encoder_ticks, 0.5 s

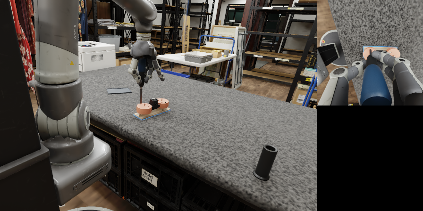R joints -45 -1 -35 110 -24 82 -3, 479 68 181, 3 2 -100, 98 -20 2, 18, tips 0 -18 174, 30 13 175, 0 23 178, -30 102 174. Torso joints 533. Base. Camera -186 -488 427, 76 52 -40, 59 -81 7
1540,2032,1646,3298,1778,2985,2018,18,0,-18,174,30,13,175,0,23,178,-30,102,174,533,0,0,2048

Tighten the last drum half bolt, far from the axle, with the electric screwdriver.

1541,2037,1646,3302,1782,2980,2019,3,0,4,164,30,4,172,0,-5,166,-30,109,169,533,0,0,2048
